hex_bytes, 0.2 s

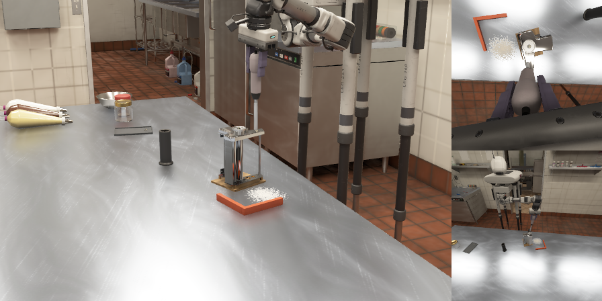R 81 299 1690, -5 99 12, -64 -13 76, 35. Base. Camera 648, 0 30 95, 100 1 0

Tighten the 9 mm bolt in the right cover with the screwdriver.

800800800800800800C5E800800800
